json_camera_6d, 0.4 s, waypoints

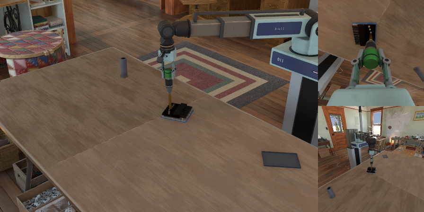R 45 -146 1897, 6 85 52, -94 -12 31, 35. Base. Camera 1040, -1 -86 -50
{"arm": {"position": [0.045, -0.146, 1.897], "rotation": [-0.332, 0.505, -0.797, -0.941, -0.124, 0.313], "gripper": 0.035}, "base": [0.000, 0.000, 0.000]}

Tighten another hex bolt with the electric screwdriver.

{"arm": {"position": [0.056, -0.144, 1.899], "rotation": [-0.333, 0.483, -0.810, -0.943, -0.165, 0.289], "gripper": 0.020}, "base": [0.000, 0.000, 0.000]}
